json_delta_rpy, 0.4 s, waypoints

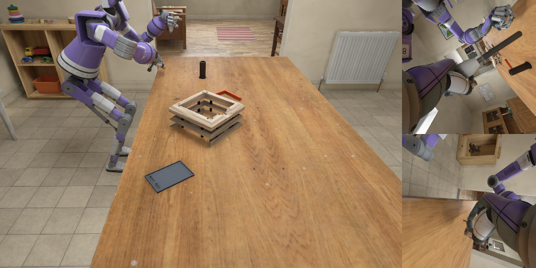R 415 -9 39, 65 46 -61, -62 79 -5, 0, tips 17 39 106, 19 53 107, 7 44 69, -10 40 62. L 516 156 277, 85 -53 -6, 52 85 -12, 0, tips 35 -64 103, 20 -37 68, 5 -37 68, -9 -33 63. Base. Camera 605 -1697 638, 3 83 -56, 100 -3 1

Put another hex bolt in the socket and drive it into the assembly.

{"right": {"position": {"x": -12.2, "y": 100.6, "z": -3.0}, "rotation": {"roll": 9.0, "pitch": -10.9, "yaw": -6.9}, "thumb": {"thumb_x": -0.1, "thumb_y": 0.2, "thumb_z": 0.0}, "index": {"index_x": -0.1, "index_y": -1.4, "index_z": -0.8}, "middle": {"middle_x": -0.1, "middle_y": 0.2, "middle_z": -0.2}, "ring": {"ring_x": 0.0, "ring_y": 0.5, "ring_z": -0.4}}, "left": {"position": {"x": 12.2, "y": -80.4, "z": -3.4}, "rotation": {"roll": -2.3, "pitch": 1.4, "yaw": -13.0}, "thumb": {"thumb_x": -1.4, "thumb_y": -1.4, "thumb_z": -0.7}, "index": {"index_x": 1.0, "index_y": -7.0, "index_z": -9.0}, "middle": {"middle_x": 0.0, "middle_y": -9.0, "middle_z": -9.9}, "ring": {"ring_x": -1.4, "ring_y": -10.0, "ring_z": -11.0}}, "base": {"forward": 0.0, "left": 0.1, "turn_left": 0.0}}
